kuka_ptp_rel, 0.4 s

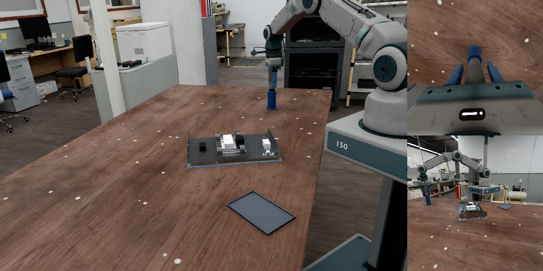R joints 104 59 -3 59 3 62 -76, -120 -648 124, 0 0 -100, -51 -86 0, 56. Torso joints 525. Base. Camera 864 394 497, -45 -80 -40, -85 52 -7

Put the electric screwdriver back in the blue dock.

PTP_REL {A1 -0.03, A2 -3.14, A3 -0.14, A4 -1.61, A5 -0.07, A6 4.77, A7 0.07}
